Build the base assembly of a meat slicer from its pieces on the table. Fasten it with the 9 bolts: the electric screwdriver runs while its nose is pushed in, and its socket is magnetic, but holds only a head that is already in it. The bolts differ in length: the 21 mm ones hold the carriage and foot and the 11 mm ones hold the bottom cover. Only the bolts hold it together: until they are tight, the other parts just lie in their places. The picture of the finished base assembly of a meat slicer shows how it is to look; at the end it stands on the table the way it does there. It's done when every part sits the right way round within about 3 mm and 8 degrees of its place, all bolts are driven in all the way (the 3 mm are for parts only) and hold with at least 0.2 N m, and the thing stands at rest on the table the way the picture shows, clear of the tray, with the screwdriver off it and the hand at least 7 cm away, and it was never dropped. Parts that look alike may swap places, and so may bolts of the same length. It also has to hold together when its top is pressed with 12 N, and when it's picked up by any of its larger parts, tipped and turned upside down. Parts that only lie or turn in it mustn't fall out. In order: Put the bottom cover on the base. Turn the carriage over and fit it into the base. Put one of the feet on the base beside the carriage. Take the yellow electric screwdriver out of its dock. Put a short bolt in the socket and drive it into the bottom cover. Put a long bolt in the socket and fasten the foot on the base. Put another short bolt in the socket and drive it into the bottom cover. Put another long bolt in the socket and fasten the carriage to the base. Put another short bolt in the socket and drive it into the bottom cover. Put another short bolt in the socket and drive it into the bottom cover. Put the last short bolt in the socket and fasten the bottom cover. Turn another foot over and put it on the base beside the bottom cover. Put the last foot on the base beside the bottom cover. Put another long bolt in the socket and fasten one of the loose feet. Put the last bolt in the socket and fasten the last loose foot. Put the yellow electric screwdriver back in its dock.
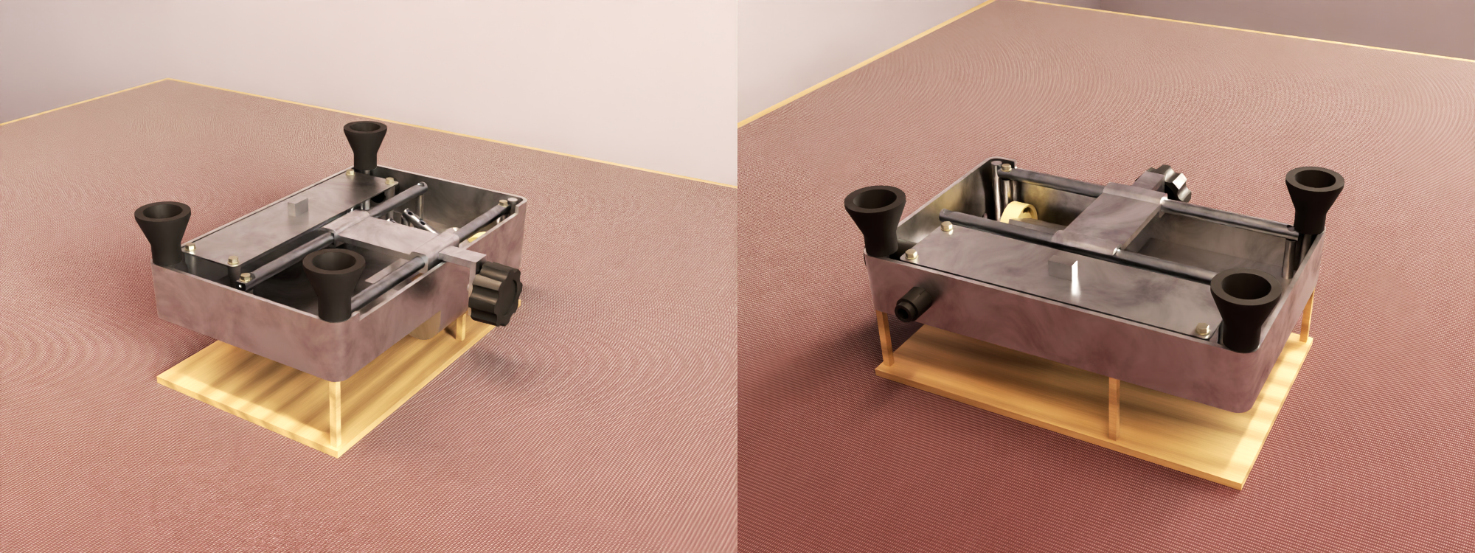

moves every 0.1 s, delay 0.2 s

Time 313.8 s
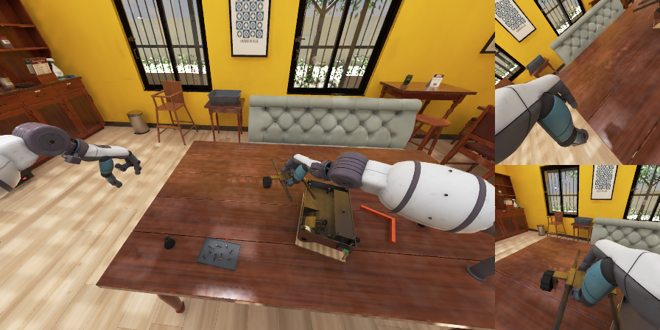C538 R539614370448584512499485599011t522536652i523580654m509556579e657566263 L383607366500600501457501410036t521481653i521403655m509445592e332561237 E500538

R533508485500517497500
R531512485500516497500e508498482
R529517486500515497500t502514497 Le500498501
R524521487499513498500
R518524490499510498500 L500498500500499500500
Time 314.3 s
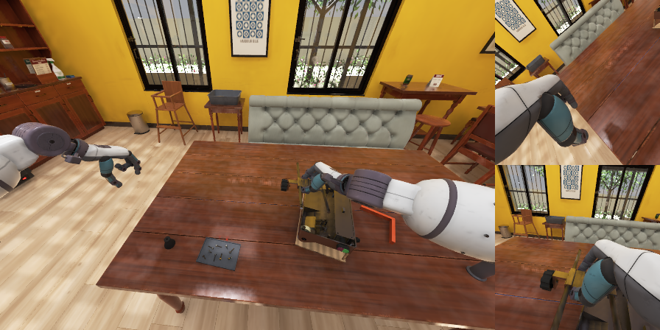C538 R559617362458586529530483594011t523535652i523579654m509556579e664564248 L383607366500600501457501410036t521481653i521403655m509445592e332561237 E500538

R513527492499507498500
R509523495500505499500 L500500500
R506518497500503499500
R503514498
R501509499
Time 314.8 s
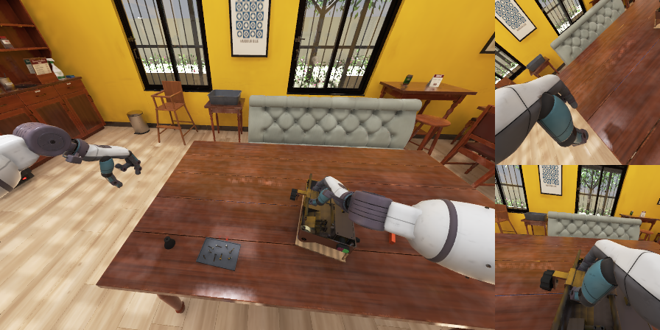C538 R567629358464587534542483589011t523536652i523579654m509556579e664567245 L383607366500600500458501409036t521481653i521403655m509445592e332561237 E500538

R500505500
R500502500
hold
R500499499500501500500
hold
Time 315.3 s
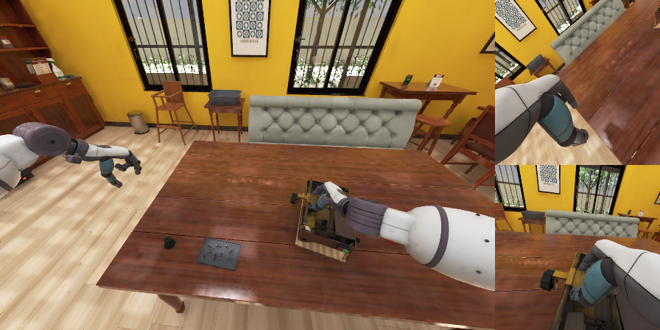C538 R567634358465587534543482588011t523536652i523579654m509556579e664569245 L383607366500600500458501409036t521481653i521403655m509445592e332561237 E500538

hold
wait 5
Rt501513497
hold
hold
hold
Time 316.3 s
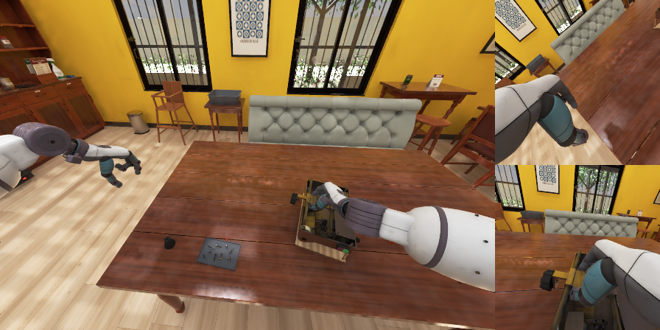C538 R567634358466587535544482588011t523536652i523579654m509556579e664569246 L383607366500600500458501409036t521481653i521403655m509445592e332561237 E500538

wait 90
R500499499
R501500499500500501500
R502502499499500501500
R503503498499500502500
R502504498499500502500
R502504498
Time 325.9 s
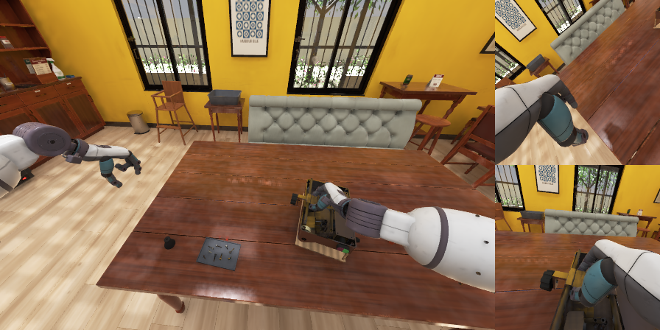C538 R568635358465587534544483588011t522536652i523579654m509556579e664569245 L383607366500600500458501409036t521481653i521403655m509445592e332561237 E500538

R501503499499501501500
R501503500
R500502500
R500502500
R500501501
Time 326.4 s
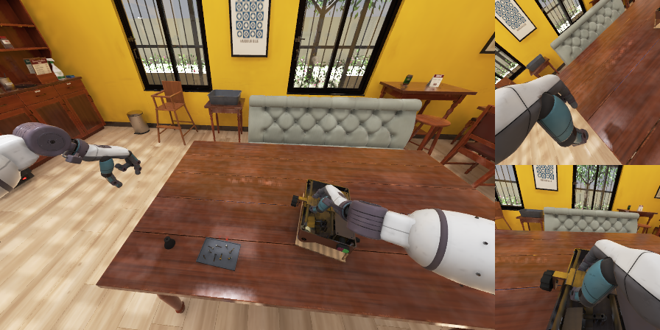C538 R569637357463587533545486588011t522536652i523579654m509556579e664570244 L383607366500600500458501409036t521481653i521403655m509445592e332561237 E500538

R501500502
hold
R501500500501500499500
R500501500502500499500
R500502499503500499500
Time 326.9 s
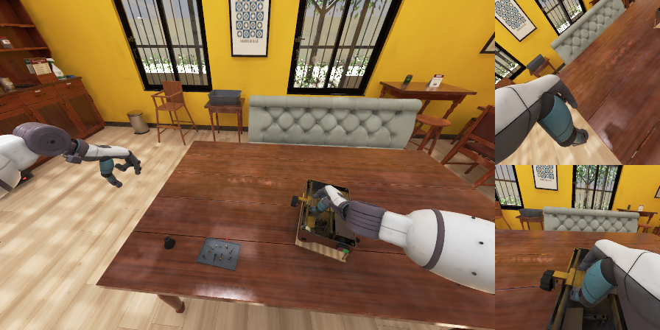C538 R569638358463587533545485588011t522536652i523579654m509556579e664570245 L383607366500600500458501409036t521481653i521403655m509445592e332561237 E500538

R500501499
R500501499
R500501499501500500500
R500501499
R500500499
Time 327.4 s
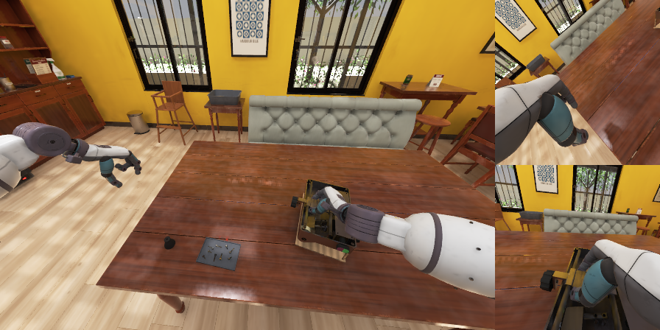C538 R569640358464586536545482588011t522536652i523579654m509556579e663572244 L383607366500600500458501409036t521481653i521403655m509445592e332561237 E500538

R500500500
R500500499
hold
hold
hold
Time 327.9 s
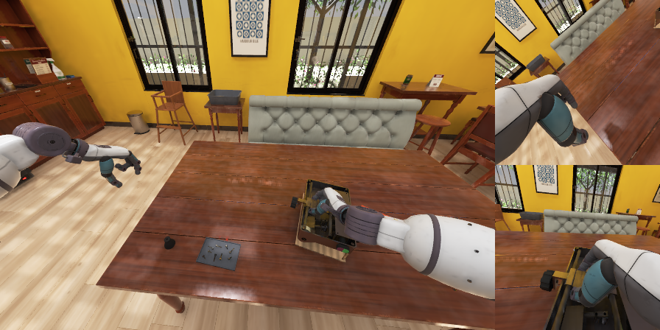C538 R569641358464586536545482587011t522536652i523579654m509556579e663572244 L383607366500600500458501409036t521481653i521403655m509445592e332561237 E500538

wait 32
Ri503484495
hold
hold
hold
hold
hold
hold
R499498500
R499498500501499499500
R500497501502499499500e500498502
R500498500
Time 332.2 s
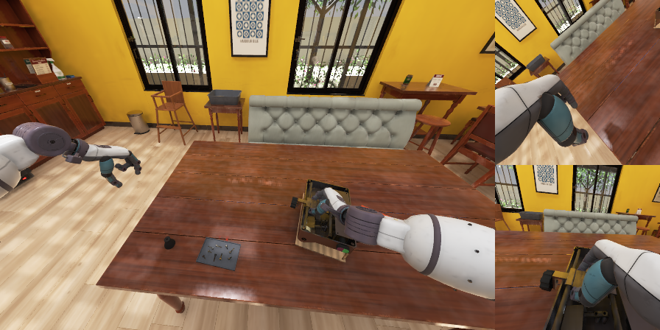C538 R569640358465586536545482587011t522536652i524579653m509556579e663572244 L383607366500600500458501409036t521481653i521403655m509445592e332561237 E500538

R500499500
hold
R500500500
hold
R500499500501500499500
